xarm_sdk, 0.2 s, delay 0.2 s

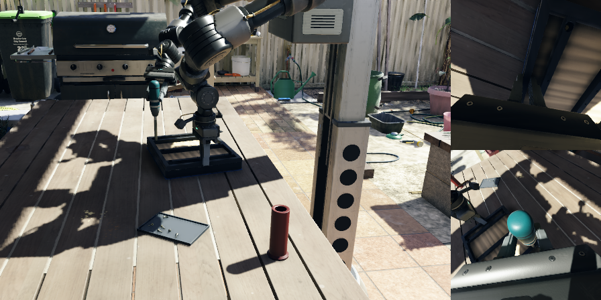R 545 -53 198, 24 74 -63, 95 -30 0, 36. L 383 166 46, 0 0 -100, 25 -97 0, 13. Base. Camera 453 1439 543, -10 -93 -34, -99 10 2
right.set_servo_cartesian([544.8, -52.7, 198.0, 179.6, -50.8, 72.7])
right.set_gripper_position(277)
left.set_servo_cartesian([383.4, 166.0, 45.6, 179.9, 0.2, 14.6])
left.set_gripper_position(104)
base.move(0.0, 0.0, 0.0)

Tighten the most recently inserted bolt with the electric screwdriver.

right.set_servo_cartesian([544.8, -53.5, 191.3, 179.4, -51.1, 72.9])
right.set_gripper_position(3)
left.set_servo_cartesian([383.5, 166.0, 47.4, 180.0, 0.1, 14.6])
left.set_gripper_position(0)
